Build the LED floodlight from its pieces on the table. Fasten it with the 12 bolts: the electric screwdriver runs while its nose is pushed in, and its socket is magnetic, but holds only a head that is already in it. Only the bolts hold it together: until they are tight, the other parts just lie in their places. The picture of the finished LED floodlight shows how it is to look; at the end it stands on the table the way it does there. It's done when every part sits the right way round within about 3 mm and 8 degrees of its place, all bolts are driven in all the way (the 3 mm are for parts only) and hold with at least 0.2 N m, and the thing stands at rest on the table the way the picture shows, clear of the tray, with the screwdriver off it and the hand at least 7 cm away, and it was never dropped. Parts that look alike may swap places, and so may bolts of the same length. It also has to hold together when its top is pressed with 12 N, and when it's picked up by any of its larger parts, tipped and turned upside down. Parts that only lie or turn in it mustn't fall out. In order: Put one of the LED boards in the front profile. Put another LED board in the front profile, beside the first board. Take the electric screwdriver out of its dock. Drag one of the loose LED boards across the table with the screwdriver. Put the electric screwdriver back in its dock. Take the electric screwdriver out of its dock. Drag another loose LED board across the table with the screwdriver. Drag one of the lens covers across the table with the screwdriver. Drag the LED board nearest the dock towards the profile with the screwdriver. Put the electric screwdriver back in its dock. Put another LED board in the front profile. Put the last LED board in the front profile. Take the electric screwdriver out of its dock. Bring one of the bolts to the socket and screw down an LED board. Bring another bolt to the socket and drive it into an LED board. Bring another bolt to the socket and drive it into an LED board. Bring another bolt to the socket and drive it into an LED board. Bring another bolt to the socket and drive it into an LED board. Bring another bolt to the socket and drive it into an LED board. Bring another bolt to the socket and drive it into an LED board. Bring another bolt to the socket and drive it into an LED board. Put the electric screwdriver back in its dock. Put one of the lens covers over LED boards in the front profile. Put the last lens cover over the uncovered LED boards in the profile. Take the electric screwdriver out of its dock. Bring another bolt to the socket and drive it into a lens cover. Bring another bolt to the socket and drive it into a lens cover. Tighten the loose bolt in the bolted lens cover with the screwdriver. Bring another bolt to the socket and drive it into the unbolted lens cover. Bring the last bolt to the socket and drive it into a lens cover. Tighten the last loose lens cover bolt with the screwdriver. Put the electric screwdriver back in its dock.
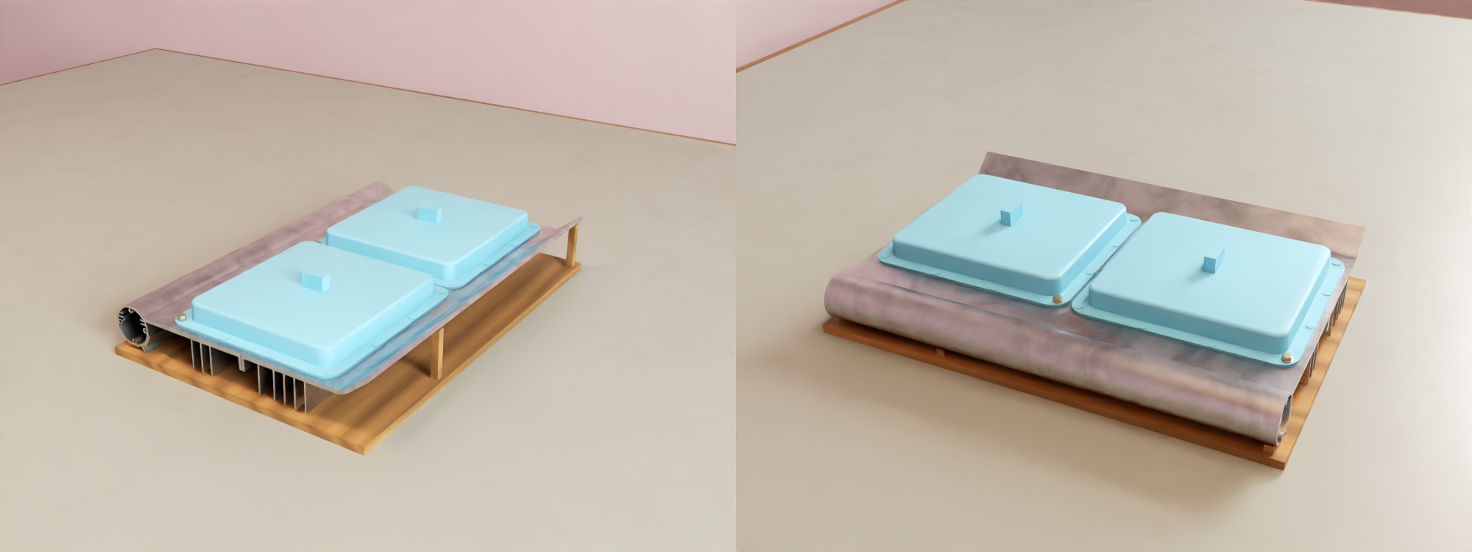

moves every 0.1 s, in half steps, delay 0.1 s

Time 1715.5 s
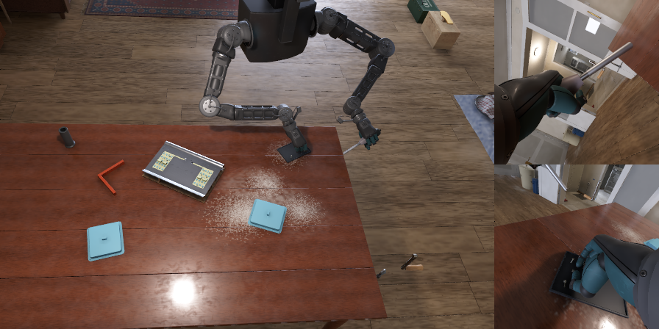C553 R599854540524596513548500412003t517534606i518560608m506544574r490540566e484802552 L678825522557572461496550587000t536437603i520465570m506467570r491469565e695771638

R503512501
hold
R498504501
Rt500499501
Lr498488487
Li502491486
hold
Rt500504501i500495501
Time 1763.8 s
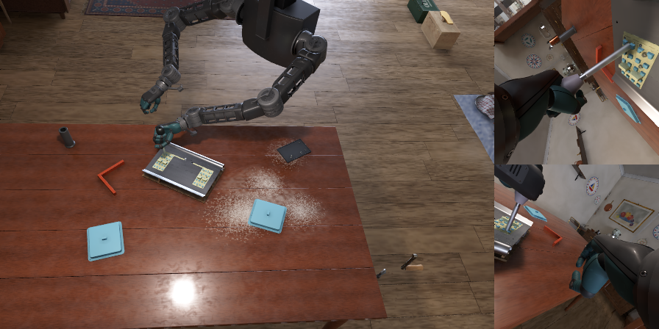C553 R408830563472590467442457431003t518534606i519560608m506544574r490540566e431779685 L430814497474507404596495474000t536437603i520465570m506467570r491469564e550772533

hold
Lr498488487
hold
hold
Lr499488487
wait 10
Lr500488487
hold
Lm499485492
hold
hold
Lr499488487
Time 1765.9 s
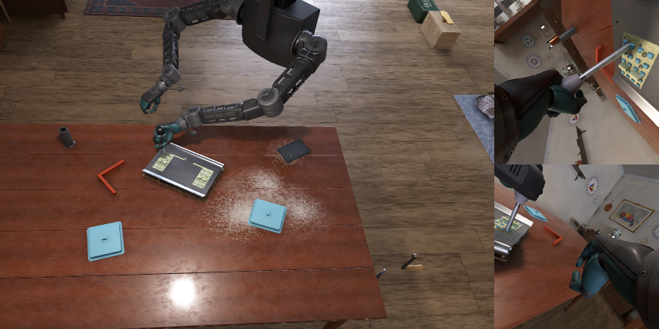C553 R408830563472590467442457431003t518534606i519560608m506544574r490540566e431779685 L430814497474507404596495474000t536437603i520465570m505466570r491469565e550772533

hold
Lm500486491
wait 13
L503502501496500500500i502491487
L503490501
R510502497500502496500 L504476498498498501500m500486490
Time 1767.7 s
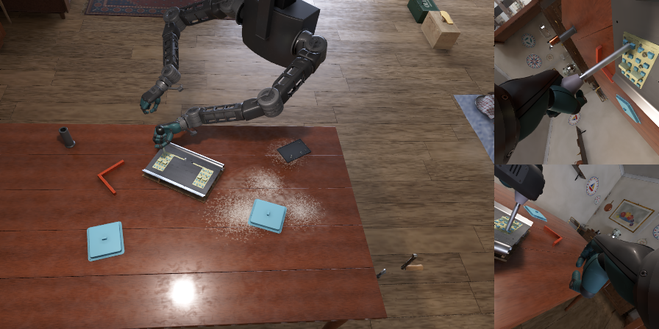C553 R408831563472590467442457431003t518534606i519560608m506544574r490540566e431779685 L431813497474507404596495474000t536437603i520465570m505466570r491469565e550772533

R526504488497504490500 L505464493502496504500
R546506475495508482500 L513448486509494509500r498488487
R568510466494514472500 L528442476516490512500e530472468
R584512461494518467500 L552456470520488516500
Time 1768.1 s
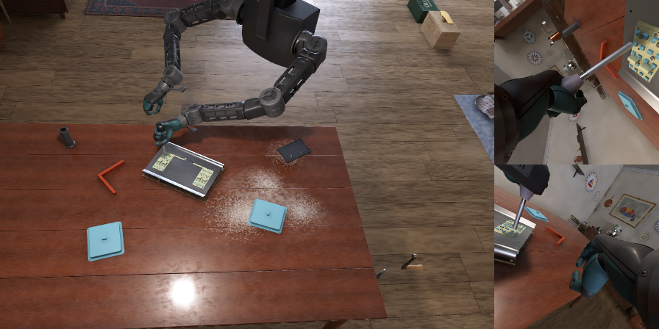C553 R414831561478592466437460433003t518534606i519560608m506544574r490540566e431782683 L432807496476508403597499476000t536437603i520464570m506467570r491469565e552770530

R590510465494518464500e517534456 L575484466524486519500
R596508471495518466500 L591508467527484520500i501491486
R596504475498518467500 L592514468527484520500
R595504478499518469500e524534453 L592518468527484520500e581512472
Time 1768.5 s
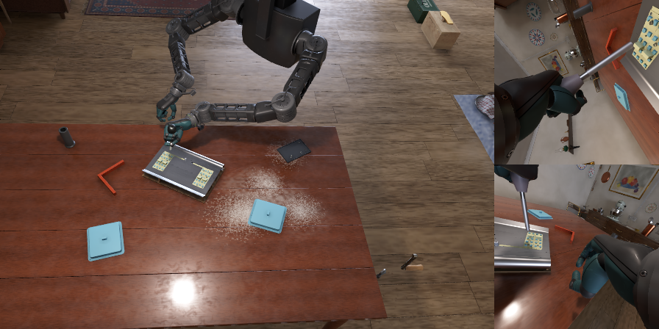C553 R436834552499593464419478446003t518534606i519560608m506544574r490540566e437792672 L450803489485524404598517489000t536437603i520465570m506467570r491469565e570769520

R597504482503520471500 L596520471527484520500
R600504487505520475500 L597522473527484520500
R603502492505520477500 L597526473527484520500r499488486e583512489
R600500500506522478500 L594528476525484521500
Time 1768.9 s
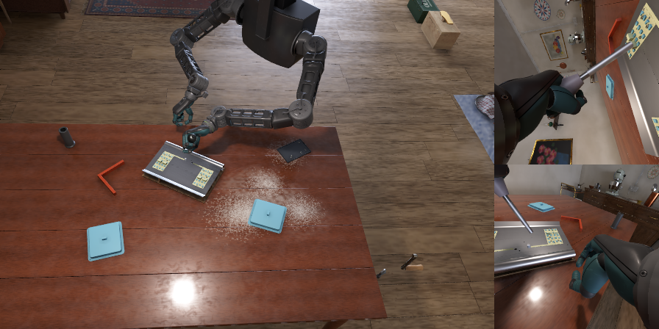C553 R458834549514592464409497458003t518534606i519560608m506544574r490540566e444800661 L471809483491541409595532505000t536437603i520465570m506467570r491469565e588772516

R598498508510524481500e541530450 L593530479528482521500m500486491
R598498522511524487500 L595532483528482521500
R596496534512526493500 L596532484528484521500e582498504
R575498534512522498500 L578526489523486517500
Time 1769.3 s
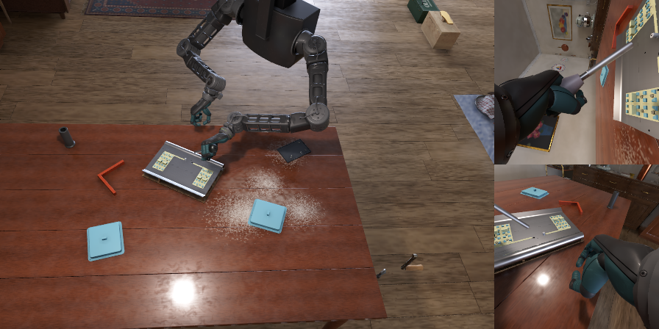C553 R477834551519592467404510473003t518534606i519560608m506544574r490540566e451805654 L489815479494555417588543521000t536437603i520465570m506467570r491469565e602774517

R542498523508514502500 L545514494514492509500
R514498513505508504500 L517506498507496505500
R508498511502506504500 L510504497506496503500
R512498509501504502500 L515506499505496502500
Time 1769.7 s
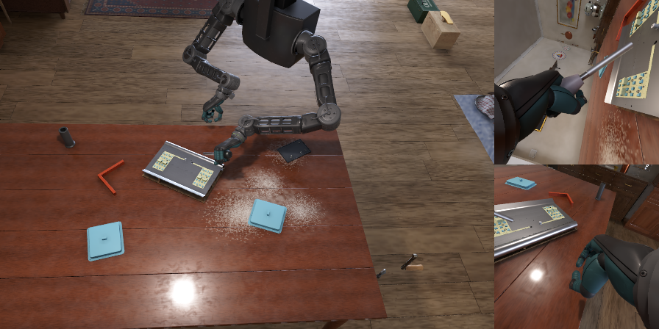C553 R488833557515594470402511486003t518534606i519560608m506544574r490540566e458809649 L500819478494563423582547532000t536437603i520465570m506467570r491469565e612773517

R515498510501504502500 L517504498504498503500r500488487
R510498510502506504500 L515504499505498504500
R510498510502506504500 L512502498506498503500
R514496509502504504500e502498487 L514504497506498503500
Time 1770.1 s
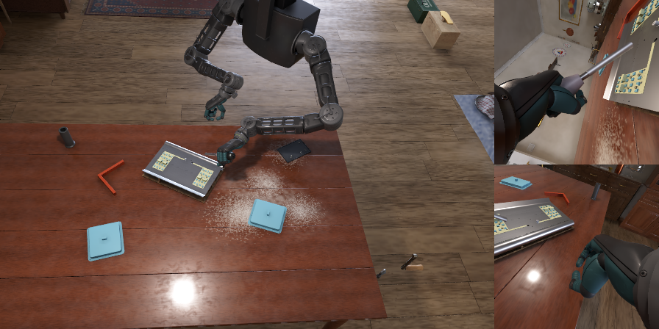C553 R490833559512595470401509490003t518534606i519560608m506544574r490540566e460810648 L504821478494566425580548535000t536437603i520465570m506467570r491469565e614773518

R529490498500500500500e466458459 L517504498505496504500
R530492497e427406428 L515504499505496504500r499488487
R505500513504508503500e415372423 L514504497506498503500
R497500531506514511500e445388432 L523508497509496504500m499486491
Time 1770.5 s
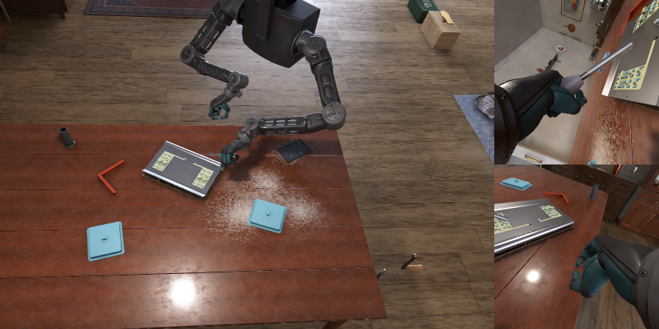C553 R496832560511595470401508491003t518534606i519560608m506544574r490540566e453800640 L507822477494568427578549539000t536437603i520465570m506467570r491469565e617773518

R508494536505516513500e475388425 L533514498511494508500
R514494526505510509500e491410437 L530512500508494507500i501491486
R501494511503506505500
hold
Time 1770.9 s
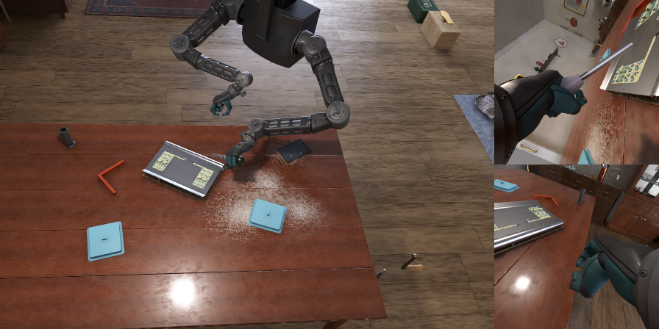C553 R496831567500596472400500501003t518534606i519560608m506544574r490540566e445777625 L513825477493572431574550545000t536437603i520465570m505467570r491469565e622773520

Lr498488487
hold
hold
Lm500486491
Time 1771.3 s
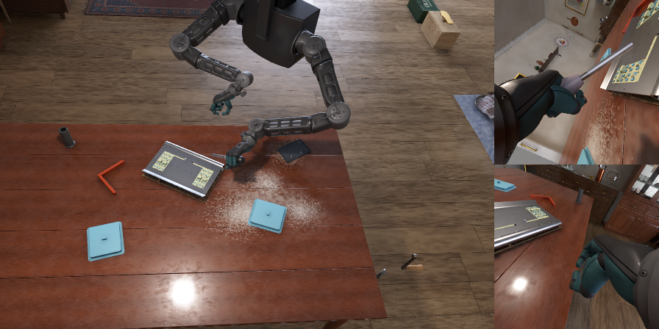C553 R496831567499596472400500501003t518534606i519560608m506544574r490540566e445777625 L513825477493572431574550545000t536437603i520465570m505467570r491469565e622773520

B500500502
B500500508
B500500517
R502500499 B500500527
